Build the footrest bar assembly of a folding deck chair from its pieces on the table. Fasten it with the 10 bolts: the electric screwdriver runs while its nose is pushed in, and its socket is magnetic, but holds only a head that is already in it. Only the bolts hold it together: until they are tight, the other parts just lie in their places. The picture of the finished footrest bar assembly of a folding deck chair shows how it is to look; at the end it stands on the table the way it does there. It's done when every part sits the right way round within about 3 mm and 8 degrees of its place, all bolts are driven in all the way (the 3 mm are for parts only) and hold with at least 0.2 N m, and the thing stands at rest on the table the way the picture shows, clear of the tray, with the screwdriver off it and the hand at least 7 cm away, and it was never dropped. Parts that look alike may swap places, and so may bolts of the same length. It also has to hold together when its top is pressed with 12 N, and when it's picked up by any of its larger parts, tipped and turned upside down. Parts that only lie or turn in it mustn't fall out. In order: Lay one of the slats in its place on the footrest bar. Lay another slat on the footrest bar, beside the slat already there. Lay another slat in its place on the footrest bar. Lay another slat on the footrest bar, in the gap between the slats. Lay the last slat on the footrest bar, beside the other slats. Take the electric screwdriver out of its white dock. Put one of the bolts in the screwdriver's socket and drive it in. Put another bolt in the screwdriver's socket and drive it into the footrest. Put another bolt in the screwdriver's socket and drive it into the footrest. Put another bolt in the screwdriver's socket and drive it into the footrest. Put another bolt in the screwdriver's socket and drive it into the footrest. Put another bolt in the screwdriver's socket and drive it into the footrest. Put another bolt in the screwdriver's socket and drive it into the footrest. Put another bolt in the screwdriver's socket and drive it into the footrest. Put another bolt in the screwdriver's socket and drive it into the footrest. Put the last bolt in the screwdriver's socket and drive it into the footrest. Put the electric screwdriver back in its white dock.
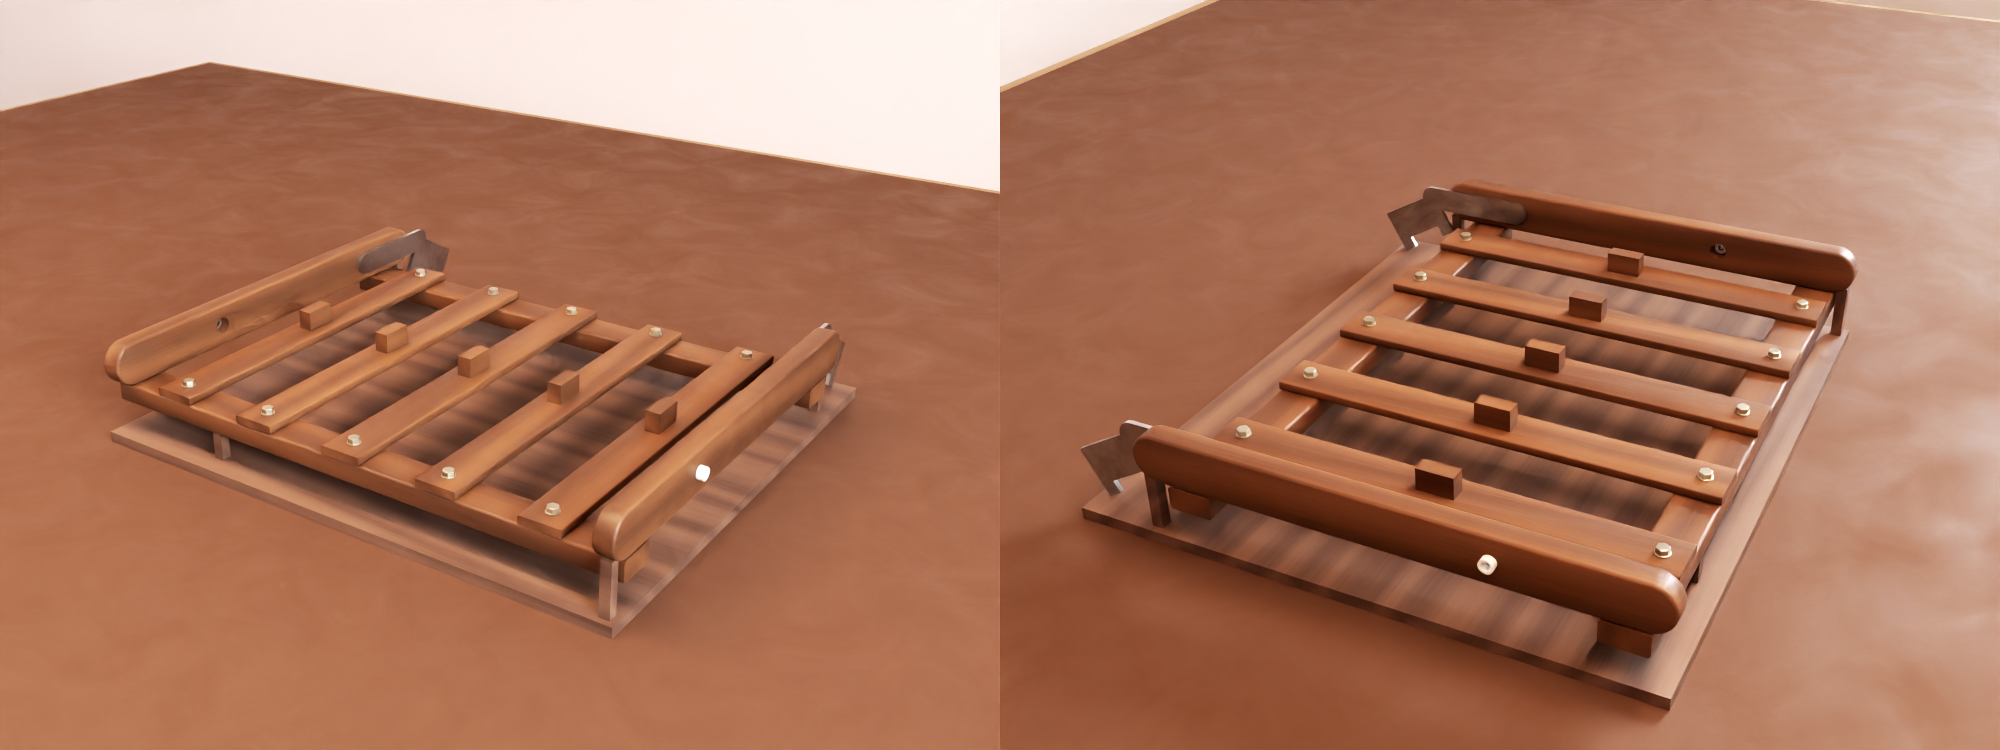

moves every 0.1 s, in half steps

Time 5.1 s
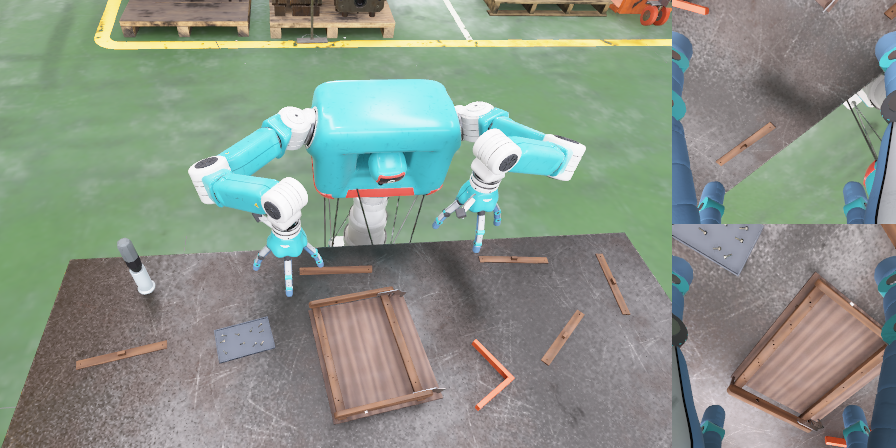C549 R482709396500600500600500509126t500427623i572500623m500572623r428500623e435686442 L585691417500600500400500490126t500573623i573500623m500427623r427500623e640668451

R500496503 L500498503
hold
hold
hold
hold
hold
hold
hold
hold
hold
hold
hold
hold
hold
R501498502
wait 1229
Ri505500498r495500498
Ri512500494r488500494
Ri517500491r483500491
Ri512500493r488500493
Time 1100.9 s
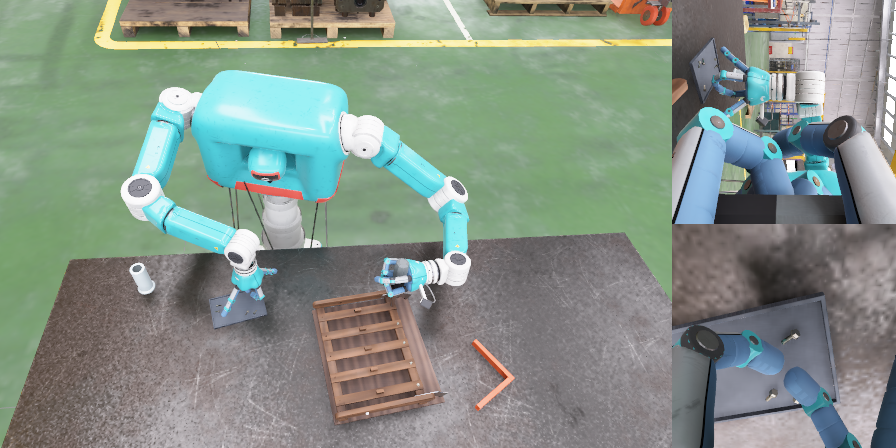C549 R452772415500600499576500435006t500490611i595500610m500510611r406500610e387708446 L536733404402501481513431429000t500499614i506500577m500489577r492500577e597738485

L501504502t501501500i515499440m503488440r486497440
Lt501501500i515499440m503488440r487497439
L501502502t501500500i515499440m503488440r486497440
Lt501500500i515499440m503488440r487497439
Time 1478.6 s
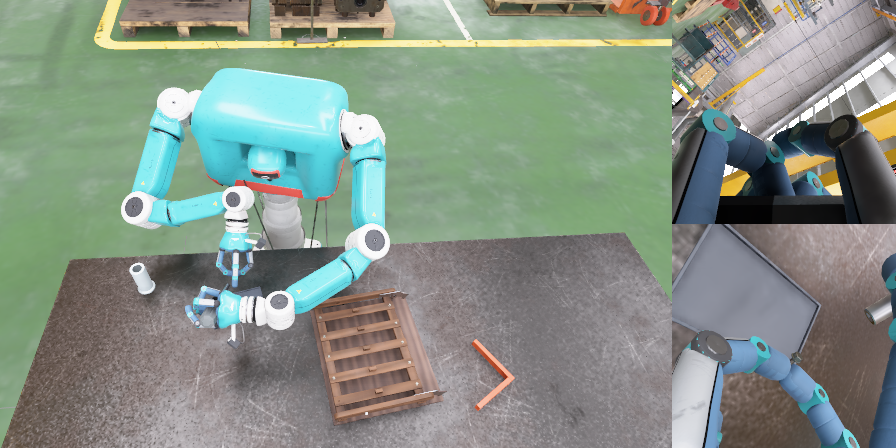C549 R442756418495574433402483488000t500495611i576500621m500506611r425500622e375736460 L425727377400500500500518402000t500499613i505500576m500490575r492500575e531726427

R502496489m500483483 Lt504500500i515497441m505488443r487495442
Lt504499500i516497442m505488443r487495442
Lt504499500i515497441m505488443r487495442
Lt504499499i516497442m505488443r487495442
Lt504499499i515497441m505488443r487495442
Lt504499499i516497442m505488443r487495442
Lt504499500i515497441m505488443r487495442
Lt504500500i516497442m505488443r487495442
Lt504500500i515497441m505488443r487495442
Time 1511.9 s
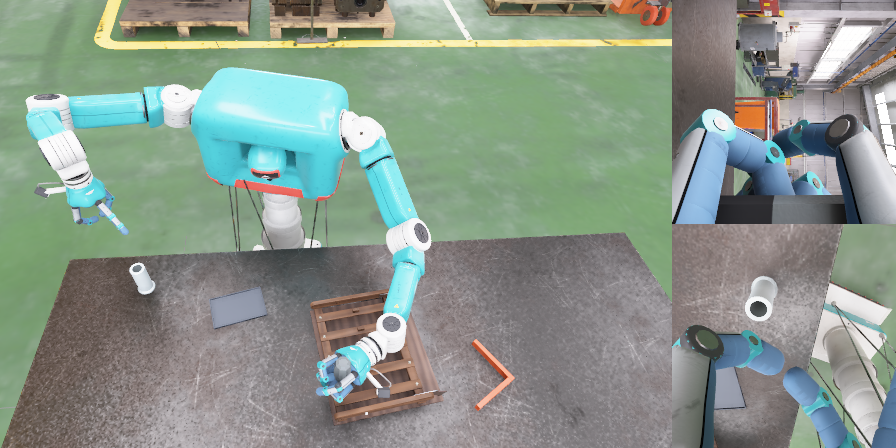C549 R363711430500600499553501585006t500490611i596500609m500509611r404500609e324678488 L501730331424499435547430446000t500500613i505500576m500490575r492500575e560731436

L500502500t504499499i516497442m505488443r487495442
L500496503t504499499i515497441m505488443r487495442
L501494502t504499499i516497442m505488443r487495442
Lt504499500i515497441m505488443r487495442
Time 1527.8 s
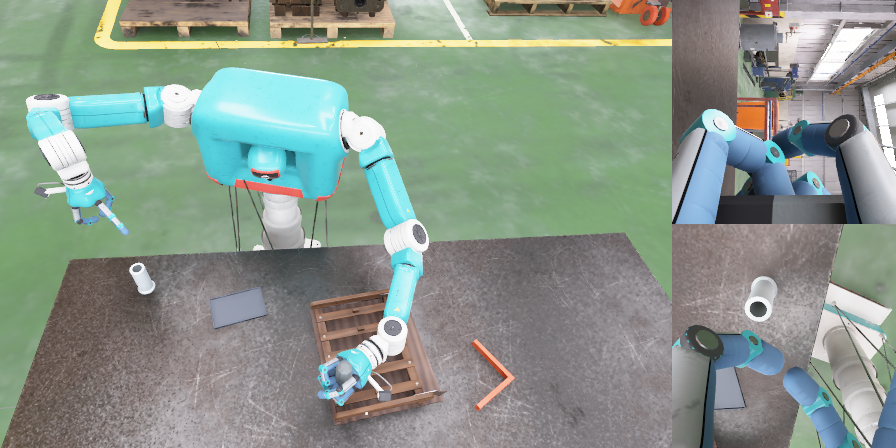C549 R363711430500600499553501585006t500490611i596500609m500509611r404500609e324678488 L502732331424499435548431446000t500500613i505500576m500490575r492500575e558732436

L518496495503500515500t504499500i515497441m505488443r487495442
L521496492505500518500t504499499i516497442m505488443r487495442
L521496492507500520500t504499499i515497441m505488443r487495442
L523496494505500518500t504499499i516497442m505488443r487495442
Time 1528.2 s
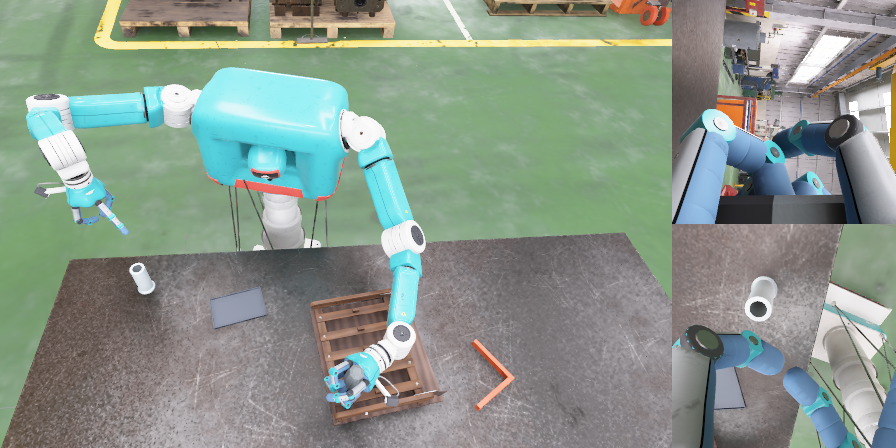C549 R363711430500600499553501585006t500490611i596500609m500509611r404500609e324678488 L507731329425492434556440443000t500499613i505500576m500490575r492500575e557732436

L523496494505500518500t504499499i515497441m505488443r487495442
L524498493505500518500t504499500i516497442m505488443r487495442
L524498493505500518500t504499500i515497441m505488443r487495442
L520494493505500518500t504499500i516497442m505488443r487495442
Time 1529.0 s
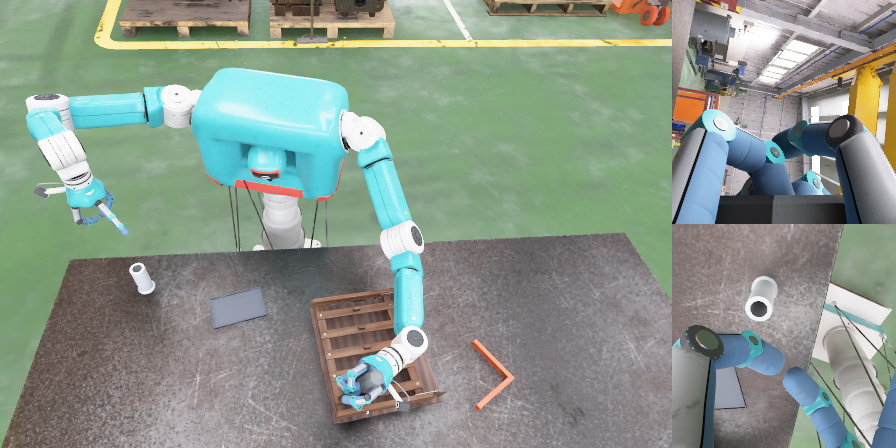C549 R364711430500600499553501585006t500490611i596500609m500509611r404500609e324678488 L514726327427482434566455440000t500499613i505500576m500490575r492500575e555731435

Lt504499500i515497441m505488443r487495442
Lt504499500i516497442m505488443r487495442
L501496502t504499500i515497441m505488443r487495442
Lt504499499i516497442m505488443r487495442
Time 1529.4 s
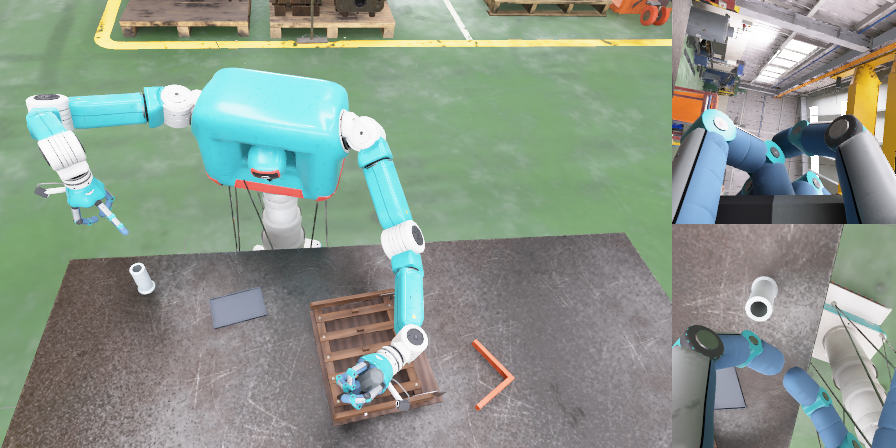C549 R363711430500600499553501585006t500490611i596500609m500509611r404500609e324678488 L514725327427482434566455440000t500499613i505500576m500490575r492500575e556731435

Lt504499499i515497441m505488443r487495442
Lt504499499i516497442m505488443r487495442
Lt504499500i515497441m505488443r487495442
Lt504499500i516497442m505488443r487495442
Lt504499500i515497441m505488443r487495442
Lt504499499i516497442m505488443r487495442
Lt504499499i515497441m505488443r487495442
Lt504499499i516497442m505488443r487495442
Lt504499499i515497441m505488443r487495442
Lt504499500i516497442m505488443r487495442
Lt504499500i515497441m505488443r487495442
Lt504499500i516497442m505488443r487495442
Lt504499499i515497441m505488443r487495442
Lt504499499i516497442m505488443r487495442
Lt504499499i515497441m505488443r487495442
Lt504499500i516497442m505488443r487495442
Lt504499500i515497441m505488443r487495442
Lt504499500i516497442m505488443r487495442
Lt504499499i515497441m505488443r487495442
Lt504499499i516497442m505488443r487495442
Lt504499499i515497441m505488443r487495442
Lt504499500i516497442m505488443r487495442
Lt504499500i515497441m505488443r487495442
Lt504499500i516497442m505488443r487495442
Lt504499499i515497441m505488443r487495442
Lt504499499i516497442m505488443r487495442
Lt504499499i515497441m505488443r487495442
Lt504499500i516497442m505488443r487495442
Lt504499500i515497441m505488443r487495442
Lt504499500i516497442m505488443r487495442
Lt504499499i515497441m505488443r487495442
Lt504499499i516497442m505488443r487495442
Lt504499499i515497441m505488443r487495442
Lt504499500i516497442m505488443r487495442
Lt504499500i515497441m505488443r487495442
Lt504499500i516497442m505488443r487495442
Lt504499499i515497441m505488443r487495442
Lt504499499i516497442m505488443r487495442
Lt504499499i515497441m505488443r487495442
Lt504499499i516497442m505488443r487495442
Lt504499500i515497441m505488443r487495442
Lt504499500i516497442m505488443r487495442
Lt504499500i515497441m505488443r487495442
Lt504499499i516497442m505488443r487495442
Lt504499499i515497441m505488443r487495442
Lt504499499i516497442m505488443r487495442
Lt504499500i515497441m505488443r487495442
Lt504499500i516497442m505488443r487495442
Lt504499500i515497441m505488443r487495442
Lt504499499i516497442m505488443r487495442
Lt504499499i515497441m505488443r487495442
Lt504499499i516497442m505488443r487495442
Lt504499500i515497441m505488443r487495442
Lt504499500i516497442m505488443r487495442
Lt504499500i515497441m505488443r487495442
Lt504499499i516497442m505488443r487495442
Lt504499499i515497441m505488443r487495442
Lt504499499i516497442m505488443r487495442
Lt504499500i515497441m505488443r487495442
Lt504499500i516497442m505488443r487495442
Lt504499500i515497441m505488443r487495442
Lt504499499i516497442m505488443r487495442
Lt504499499i515497441m505488443r487495442
Lt504499499i516497442m505488443r487495442
Lt504499500i515497441m505488443r487495442
Lt504499500i516497442m505488443r487495442
Lt504499500i515497441m505488443r487495442
Lt504499499i516497442m505488443r487495442
Lt504499499i515497441m505488443r487495442
Lt504499499i516497442m505488443r487495442
Lt504499500i515497441m505488443r487495442
Lt504499500i516497442m505488443r487495442
Lt504499500i515497441m505488443r487495442
Lt504499499i516497442m505488443r487495442
Lt504499499i515497441m505488443r487495442
Lt504499499i516497442m505488443r487495442
Lt504499500i515497441m505488443r487495442
Lt504499500i516497442m505488443r487495442
Lt504499500i515497441m505488443r487495442
Lt504499499i516497442m505488443r487495442
Lt504499499i515497441m505488443r487495442
Lt504499499i516497442m505488443r487495442
Lt504499499i515497441m505488443r487495442
Lt504499500i516497442m505488443r487495442
Lt504499500i515497441m505488443r487495442
Lt504499500i516497442m505488443r487495442
Lt504499499i515497441m505488443r487495442
Lt504499499i516497442m505488443r487495442
Lt504499499i515497441m505488443r487495442
Lt504499500i516497442m505488443r487495442
Lt504499500i515497441m505488443r487495442
Lt504499500i516497442m505488443r487495442
Lt504499499i515497441m505488443r487495442
Lt504499499i516497442m505488443r487495442
Lt504499499i515497441m505488443r487495442
Lt504499500i516497442m505488443r487495442
Lt504499500i515497441m505488443r487495442
Lt504499500i516497442m505488443r487495442
Lt504499499i515497441m505488443r487495442
Lt504499499i516497442m505488443r487495442
Lt504499499i515497441m505488443r487495442
Lt504499500i516497442m505488443r487495442
Lt504499500i515497441m505488443r487495442
Lt504499500i516497442m505488443r487495442
Lt504499499i515497441m505488443r487495442
Lt504499499i516497442m505488443r487495442
Lt504499499i515497441m505488443r487495442
Lt504499500i516497442m505488443r487495442
Lt504499500i515497441m505488443r487495442
Lt504499500i516497442m505488443r487495442
Lt504499499i515497441m505488443r487495442
Lt504499499i516497442m505488443r487495442
Lt504499499i515497441m505488443r487495442
Lt504499499i516497442m505488443r487495442
Lt504499500i515497441m505488443r487495442
Lt504499500i516497442m505488443r487495442
Lt504499500i515497441m505488443r487495442
Lt504499499i516497442m505488443r487495442
Lt504499499i515497441m505488443r487495442
Lt504499499i516497442m505488443r487495442
Lt504499500i515497441m505488443r487495442
Lt504499500i516497442m505488443r487495442
Lt504499500i515497441m505488443r487495442
Lt504499499i516497442m505488443r487495442
Lt504499499i515497441m505488443r487495442
Lt504499499i516497442m505488443r487495442
Lt504499500i515497441m505488443r487495442
Lt504499500i516497442m505488443r487495442
Lt504499500i515497441m505488443r487495442
Lt504499499i516497442m505488443r487495442
Lt504499499i515497441m505488443r487495442
Lt504499499i516497442m505488443r487495442
Lt504499499i515497441m505488443r487495442
Lt504499500i516497442m505488443r487495442
Lt504499500i515497441m505488443r487495442
Lt504499500i516497442m505488443r487495442
Lt504499499i515497441m505488443r487495442
Lt504499499i516497442m505488443r487495442
Lt504499499i515497441m505488443r487495442
Lt504499500i516497442m505488443r487495442
Lt504499500i515497441m505488443r487495442
Lt504499500i516497442m505488443r487495442
Lt504499499i515497441m505488443r487495442
Lt504499499i516497442m505488443r487495442
Lt504499499i515497441m505488443r487495442
Lt504499500i516497442m505488443r487495442
Lt504499500i515497441m505488443r487495442
Lt504499500i516497442m505488443r487495442
Lt504499499i515497441m505488443r487495442
Lt504499499i516497442m505488443r487495442
Lt504499499i515497441m505488443r487495442
Lt504499499i516497442m505488443r487495442
Lt504499500i515497441m505488443r487495442
Lt504499500i516497442m505488443r487495442
Lt504499500i515497441m505488443r487495442
Lt504499499i516497442m505488443r487495442
Lt504499499i515497441m505488443r487495442
Lt504499499i516497442m505488443r487495442
Lt504499500i515497441m505488443r487495442
Lt504499500i516497442m505488443r487495442
Lt504499500i515497441m505488443r487495442
Lt504499499i516497442m505488443r487495442
Lt504499499i515497441m505488443r487495442
Lt504499499i516497442m505488443r487495442
Lt504499499i515497441m505488443r487495442
Lt504499500i516497442m505488443r487495442
Lt504499500i515497441m505488443r487495442
Lt504499500i516497442m505488443r487495442
Lt504499499i515497441m505488443r487495442
Lt504499499i516497442m505488443r487495442
Lt504499499i515497441m505488443r487495442
Lt504499500i516497442m505488443r487495442
Lt504499500i515497441m505488443r487495442
Lt504499500i516497442m505488443r487495442
Lt504499499i515497441m505488443r487495442
Lt504499499i516497442m505488443r487495442
Lt504499499i515497441m505488443r487495442
Lt504499499i516497442m505488443r487495442
Lt504499500i515497441m505488443r487495442
Lt504499500i516497442m505488443r487495442
Lt504499500i515497441m505488443r487495442
Lt504499499i516497442m505488443r487495442
Lt504499499i515497441m505488443r487495442
Lt504499499i516497442m505488443r487495442
Lt504499500i515497441m505488443r487495442
Lt504499500i516497442m505488443r487495442
Lt504499500i515497441m505488443r487495442
Lt504499499i516497442m505488443r487495442
Lt504499499i515497441m505488443r487495442
Lt504499499i516497442m505488443r487495442
Lt504499499i515497441m505488443r487495442
Lt504499500i516497442m505488443r487495442
Lt504499500i515497441m505488443r487495442
Lt504499500i516497442m505488443r487495442
Lt504499499i515497441m505488443r487495442
Lt504499499i516497442m505488443r487495442
Lt504499499i515497441m505488443r487495442
Lt504499500i516497442m505488443r487495442
Lt504499500i515497441m505488443r487495442
Lt504499500i516497442m505488443r487495442
Lt504499499i515497441m505488443r487495442
Lt504499499i516497442m505488443r487495442
Lt504499499i515497441m505488443r487495442
Lt504499499i516497442m505488443r487495442
Lt504499500i515497441m505488443r487495442
Lt504499500i516497442m505488443r487495442
Lt504499500i515497441m505488443r487495442
Lt504499499i516497442m505488443r487495442
Lt504499499i515497441m505488443r487495442
Lt504499499i516497442m505488443r487495442
Lt504499500i515497441m505488443r487495442
Lt504499500i516497442m505488443r487495442
Lt504499500i515497441m505488443r487495442
Lt504499499i516497442m505488443r487495442
Lt504499499i515497441m505488443r487495442
Lt504499499i516497442m505488443r487495442
Lt504499499i515497441m505488443r487495442
Lt504499500i516497442m505488443r487495442
Lt504499500i515497441m505488443r487495442
Lt504499500i516497442m505488443r487495442
Lt504499499i515497441m505488443r487495442
Lt504499499i516497442m505488443r487495442
Lt504499499i515497441m505488443r487495442
Lt504499499i516497442m505488443r487495442
Lt504499500i515497441m505488443r487495442
Lt504499500i516497442m505488443r487495442
Lt504499500i515497441m505488443r487495442
Lt504499499i516497442m505488443r487495442
Lt504499499i515497441m505488443r487495442
Lt504499499i516497442m505488443r487495442
Lt504499500i515497441m505488443r487495442
Lt504499500i516497442m505488443r487495442
Lt504499500i515497441m505488443r487495442
Lt504499499i516497442m505488443r487495442
Lt504499499i515497441m505488443r487495442
Lt504499499i516497442m505488443r487495442
Lt504499499i515497441m505488443r487495442
Lt504499500i516497442m505488443r487495442
Lt504499500i515497441m505488443r487495442
Lt504499500i516497442m505488443r487495442
Lt504499499i515497441m505488443r487495442
Lt504498499i516497442m505488443r487495442
L500490503t504499499i515497441m505488443r487495442
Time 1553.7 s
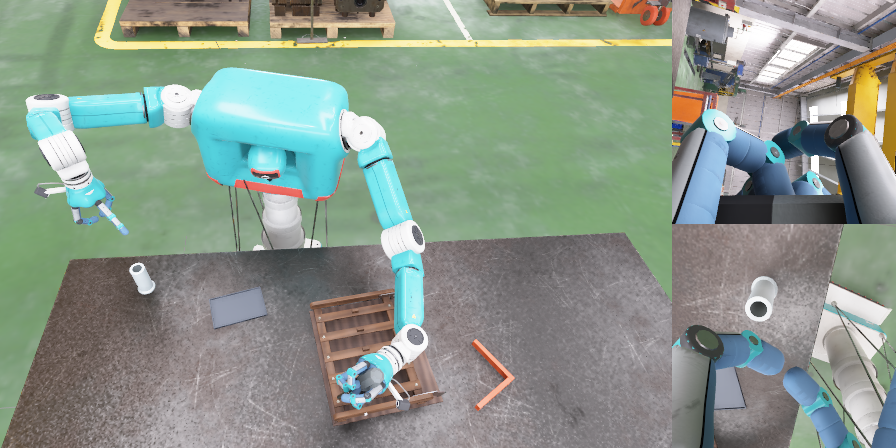C549 R363711430500600499553501585006t500490611i596500609m500509611r404500609e324678488 L514725327427482434566455440000t500499613i505500576m500490575r492500575e556731435

L500484503t504499499i516497442m505488443r487495442
L500474503t504499499i515497441m505488443r487495442
L498464501t504499500i516497442m505488443r487495442
L498460501t504499500i515497441m505488443r487495442
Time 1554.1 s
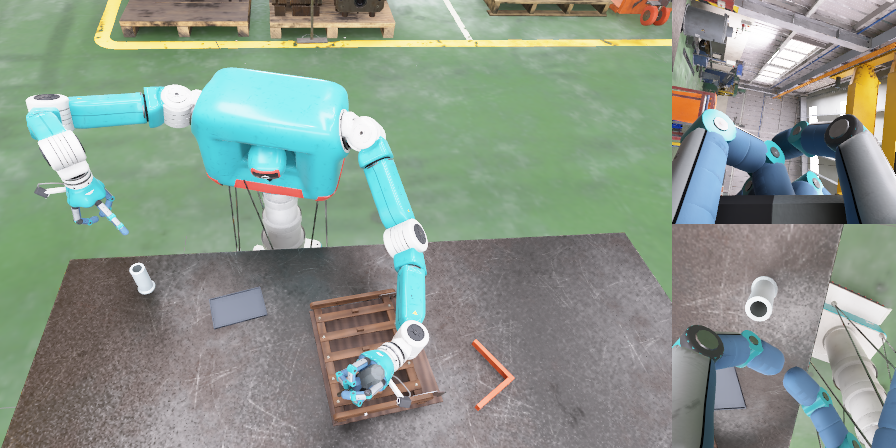C549 R363711430500600499553501585006t500490611i596500609m500509611r404500609e324678488 L514720327427482434566455440000t500499613i505500576m500490575r492500575e557730435

L498458501502500499500t504499500i516497442m505488443r487495442
L501466502t504499499i515497441m505488443r487495442
L501474502t504499499i516497442m505488443r487495442
L501484502t504499499i515497441m505488443r487495442
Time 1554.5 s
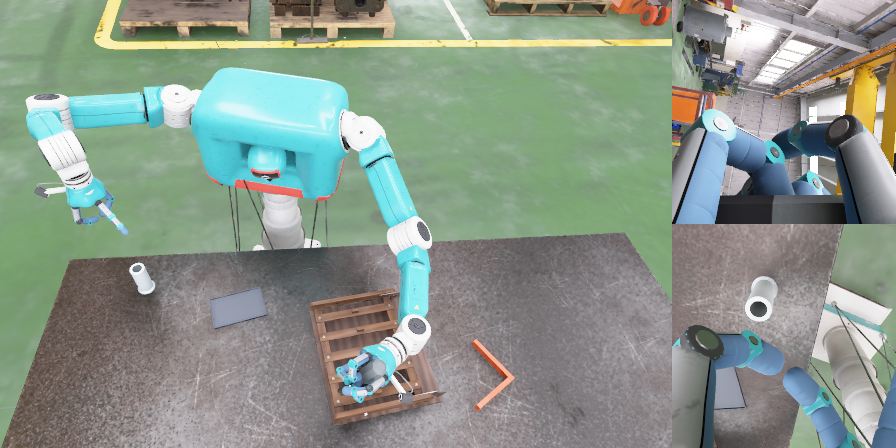C549 R363711430500600499553501585006t500490611i596500609m500509611r404500609e324678488 L514714326427482433566455440000t500499613i505500576m500490575r492500575e560727434

Lt504499500i516497442m505488443r487495442
Lt504499500i515497441m505488443r487495442
L500496503t504499500i516497442m505488443r487495442
Lt504499499i515497441m505488443r487495442
Lt504499499i516497442m505488443r487495442
Lt504499499i515497441m505488443r487495442
Lt504499500i516497442m505488443r487495442
Lt504499500i515497441m505488443r487495442
Lt504499500i516497442m505488443r487495442 B499500498
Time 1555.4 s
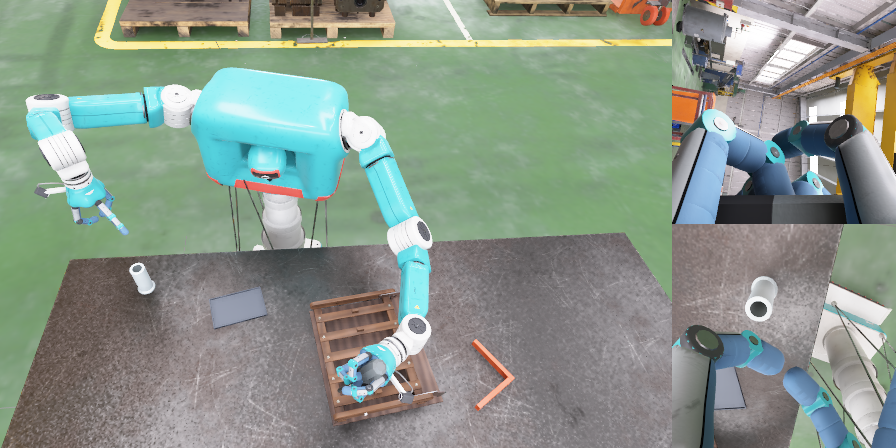C549 R363711430500600499553501585006t500490611i596500609m500509611r404500609e324678488 L514714327427482433566455440000t500499613i505500576m500490575r492500575e560727434

R494496509500502500500 L487494499500502500500t504499499i515497441m505488443r487495442 B495500488
R481496525500506500500 L459494494500506500500t504499499i516497442m505488443r487495442 B489500471
R466496546500510500500 L425490494500512500500t504499499i515497441m505488443r487495442 B483500456
R462496554497512500500 L411490494502512499500t504499500i516497442m505488443r487495442 B478499445
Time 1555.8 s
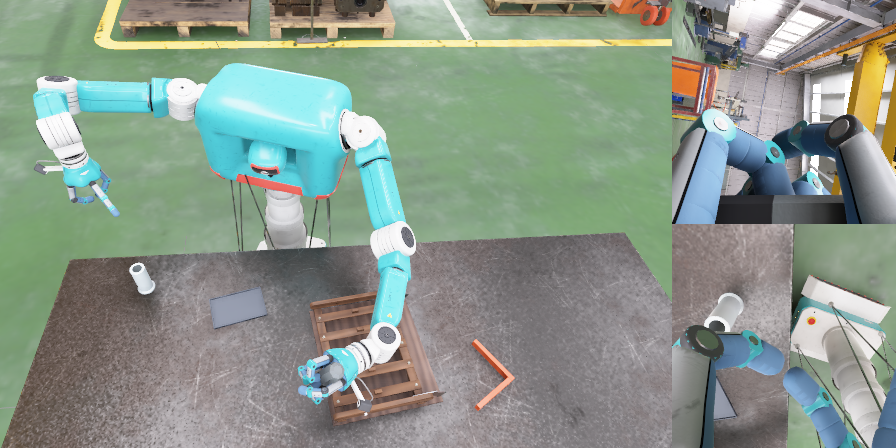C549 R353711451500600499565500576006t500490611i596500609m500509611r404500609e322677508 L487714327418482445556455431000t500499613i505500576m500490575r492500575e548725429

R466498549498512501500 L416494495502510499500t504499500i515497441m505488443r487495442 B475497435
R471496545500510500500 L424496500500510497500t504499500i516497442m505488443r487495442 B473496426
R474496540502508499500 L433496505500508497500t504499499i515497441m505488443r487495442 B474494420
R478496535500506500500 L445494509502506499500t504499499i516497442m505488443r487495442 B476493418
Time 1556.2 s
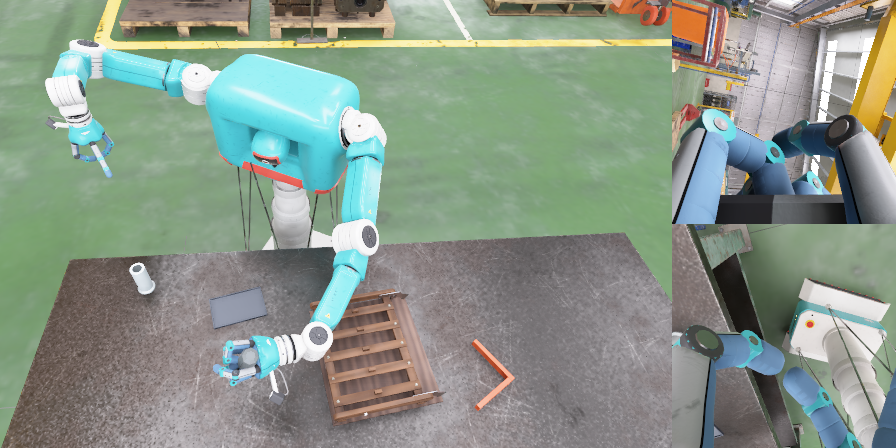C549 R343711489500600499580501559006t500490611i596500609m500509611r404500609e326675552 L445714339408482465539455420000t500499613i505500576m500490575r492500575e522719425

R488498518 L471496503t504499499i515497441m505488443r487495442 B480491425
R500496497500498500500 L507496500502498499500t504499499i516497442m505488443r487495442 B487489437
R509496471500494500500 L545496491499494498500t504499500i515497441m505488443r487495442 B494488453
R510498451500490500500 L567500485500490497500t504499500i516497442m505488443r487495442 B500486468
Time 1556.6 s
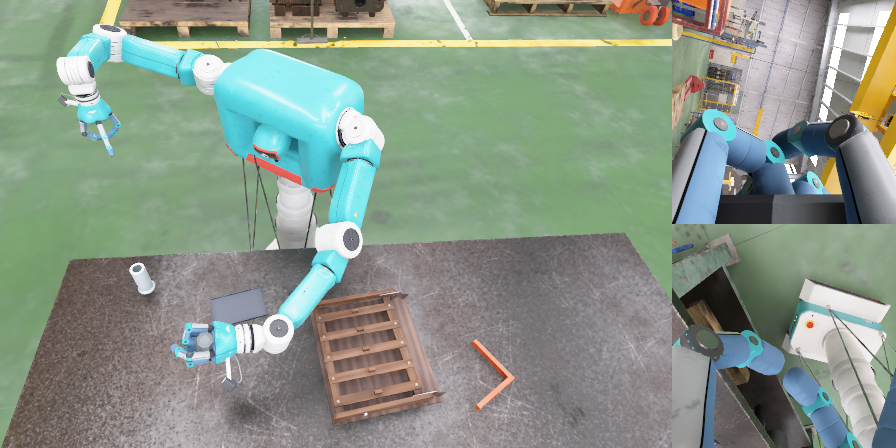C549 R341711507500600498586501551006t500490611i596500609m500509611r404500609e333675577 L427713346405482474531455416000t500499613i505500576m500490575r492500575e512720424

R512498448500488500500 L576498483502488499500t504499500i515497441m505488443r487495442 B504485473
R508496465 L552494490500492500500t504499499i516497442m505488443r487495442 B507484469
R498498494500498500500 L510492500500498500500t504499499i515497441m505488443r487495442 B510483463
R492500513500502500500 L481494508500502500500t504499499i516497442m505488443r487495442 B512481458
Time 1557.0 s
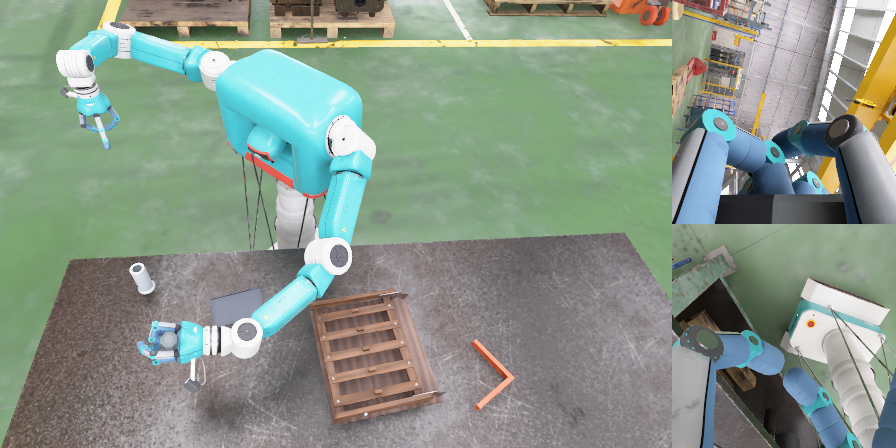C549 R336711519500600499591501541006t500490611i596500609m500509611r404500609e337677586 L404714350403482485522455413000t500499613i505500576m500490575r492500575e505725415

R492498520 L472496512500504500500t504499499i515497441m505488443r487495442 B514479456
R495494518500502500500 L479494512t504499500i516497442m505488443r487495442 B515477456
R494496512 L486496512t504499500i515497441m505488443r487495442 B514475458
R495498506 L499498506t504499500i516497442m505488443r487495442 B512472464
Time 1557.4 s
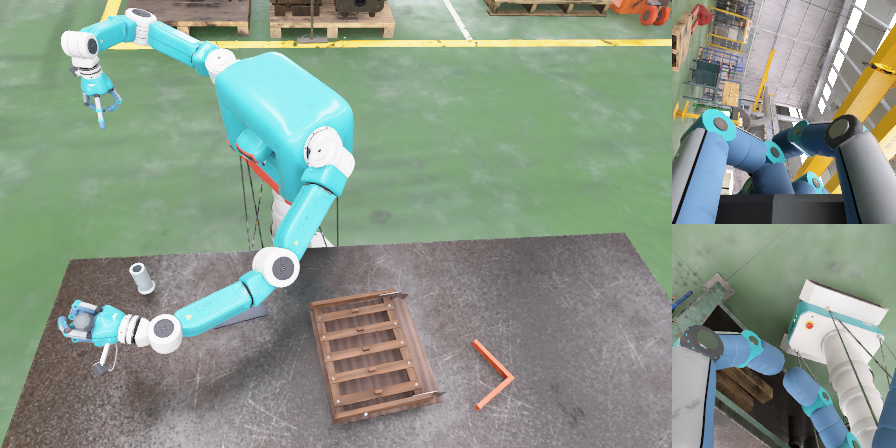C549 R331711543500600499598500521006t500490611i596500609m500509611r404500609e347676609 L361714363402482506503455411000t500499613i505500576m500490575r492500575e473725406

R495496493500498500500 L517494496500496497500t504498499i515497441m505488443r487495442 B510470475
R492496479500494500500 L535494483500492497500t504498499i516497442m505488443r487495442 B507468488
R492496464500490500500 L553496470499490498500t504499499i515497441m505488443r487495442 B503467502
R495496455501488502500 L565494464499490498500t504499499i516497442m505488443r487495442
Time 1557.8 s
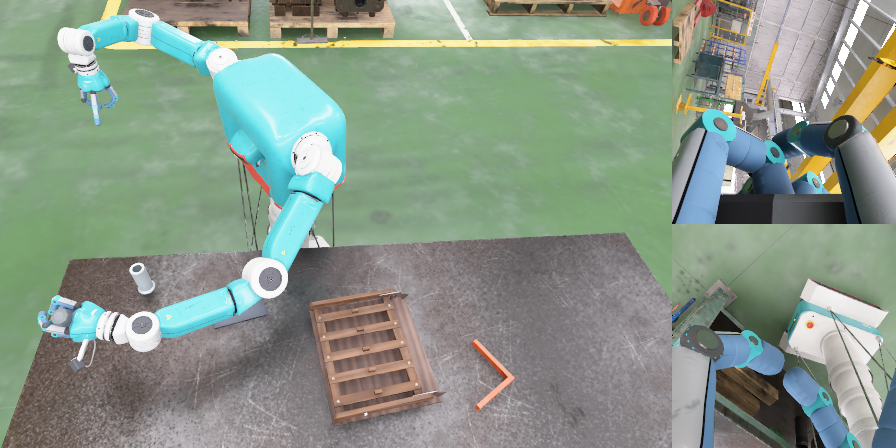C549 R327712542500600499598500520006t500490611i596500609m500509611r404500609e349677611 L357714362402483505503455411000t500499613i505500575m500490575r492500575e467728401

R500494461501490502500 L560492470500492500500t504499499i515497441m505488443r487495442
R501496487 L521492492t504499500i516497442m505488443r487495442
R500500510498502501500 L490492510t504499500i515497441m505488443r487495442
R500498514 L484494511499502498500t504499500i516497442m505488443r487495442
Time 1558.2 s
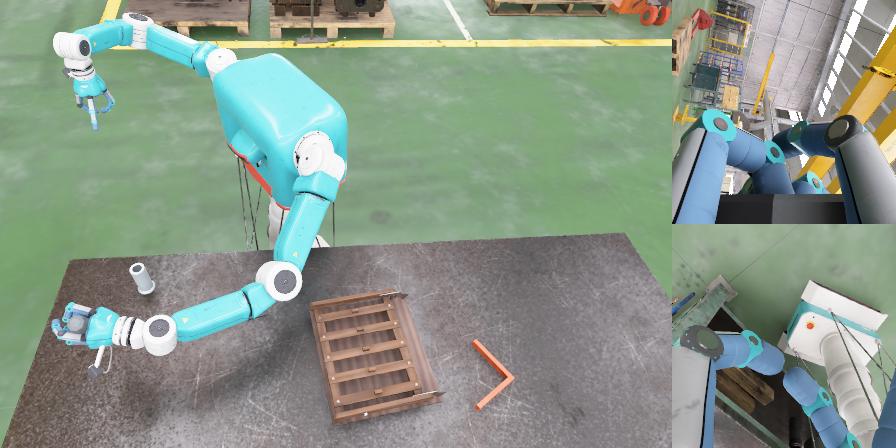C549 R326711538499600499597501524006t500490611i596500609m500509611r404500609e345678605 L363714360402482502506455411000t500499613i505500575m500490575r492500575e475729399

R503496508 L493496505499502498500t504499499i515497441m505488443r487495442
Lt504499499i516497442m505488443r487495442
R502498503 Lt504499499i515497441m505488443r487495442
L500496503t504499500i516497442m505488443r487495442
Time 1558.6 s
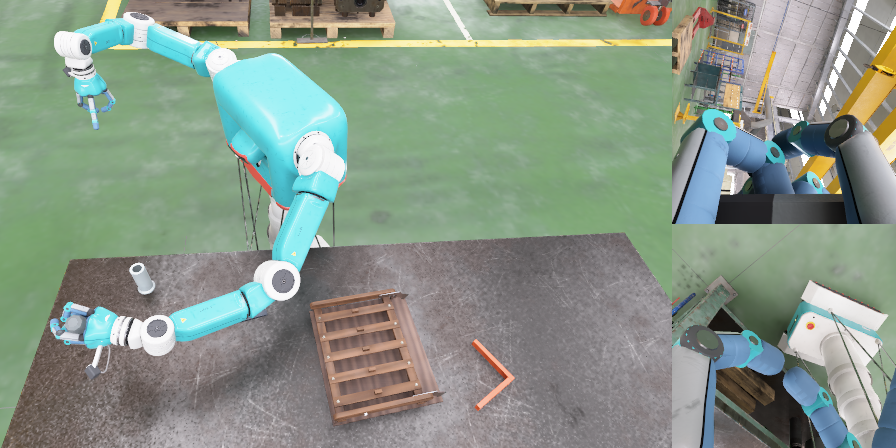C549 R327711539499600499597501524006t500490611i596500609m500509611r404500609e346678606 L362714360402482503505455411000t500499613i505500575m500490575r492500575e474729400

Lt504499500i515497441m505488443r487495442
L503494500t504499500i516497442m505488443r487495442 B500500500
Lt504499499i515497441m505488443r487495442
Lt504499499i516497442m505488443r487495442
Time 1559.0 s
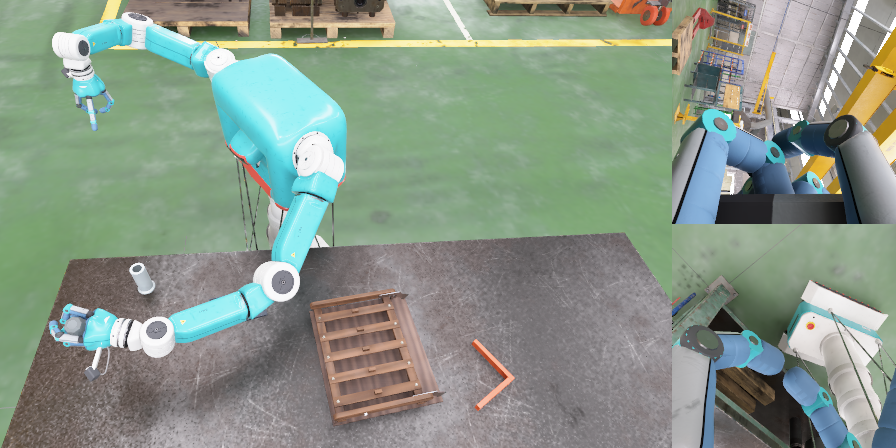C549 R326712538499600499597501524006t500490611i596500609m500509611r404500609e345678606 L362714359402482503505455411000t500499613i505500575m500490575r492500575e474729399

R505496507 L500492507t504499499i515497441m505488443r487495442
Lt504499500i516497442m505488443r487495442
L500496500t504499500i515497441m505488443r487495442
Lt504499500i516497442m505488443r487495442
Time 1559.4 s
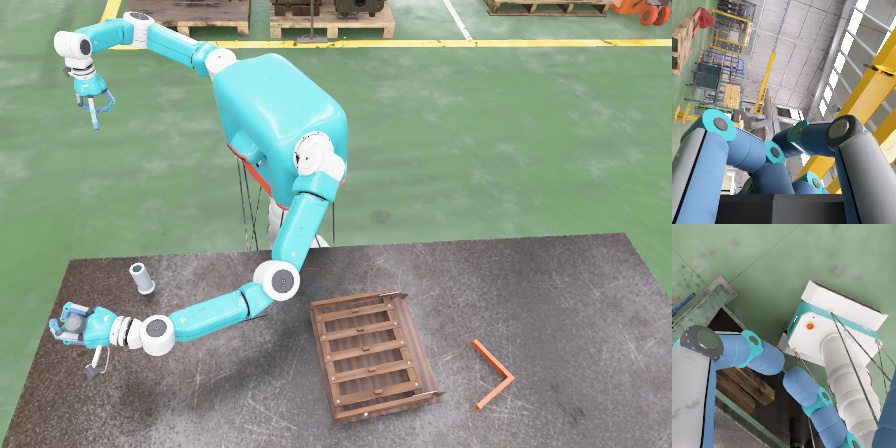C549 R326711539499600499597501524006t500490611i596500609m500509611r404500609e346678606 L362714360402482503505455411000t500499613i505500575m500490575r492500575e474729400

Lt504499499i515497441m505488443r487495442
R503496500 L506494501t504499499i516497442m505488443r487495442
Lt504499499i515497441m505488443r487495442
Lt504499500i516497442m505488443r487495442
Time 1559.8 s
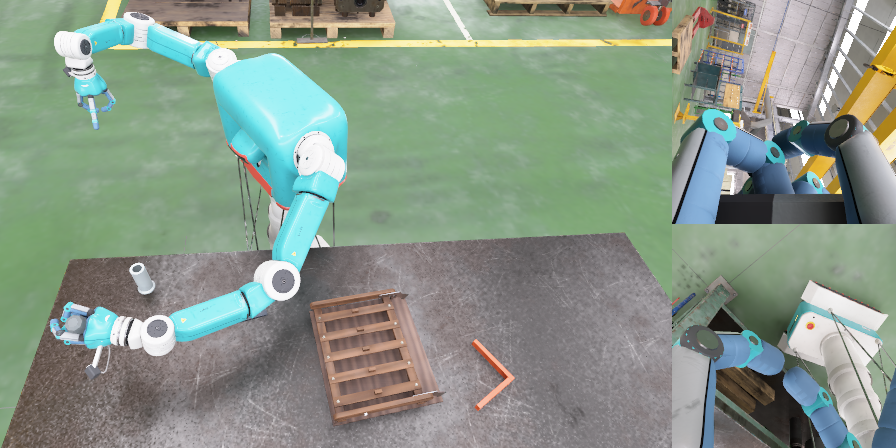C549 R327711539499600499597501524006t500490611i596500609m500509611r404500609e346678606 L362714360402482503505455411000t500499613i505500575m500490575r492500575e474729400

Lt504499500i515497441m505488443r487495442
Lt504499500i516497442m505488443r487495442
Lt504499499i515497441m505488443r487495442
Lt504499499i516497442m505488443r487495442
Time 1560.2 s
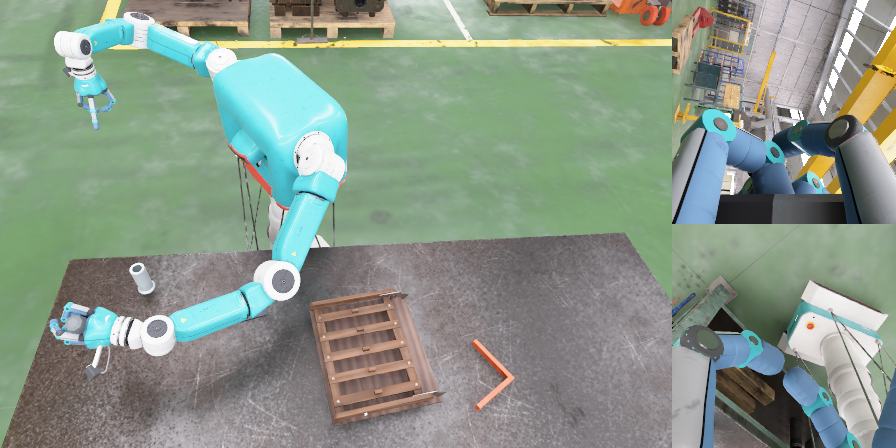C549 R327711539499600499597501524006t500490611i596500609m500509611r404500609e346678606 L362714360402482503505455411000t500499613i505500575m500490575r492500575e474729400

Lt504499499i515497441m505488443r487495442
Lt504499500i516497442m505488443r487495442
Lt504499500i515497441m505488443r487495442
Lt504499500i516497442m505488443r487495442
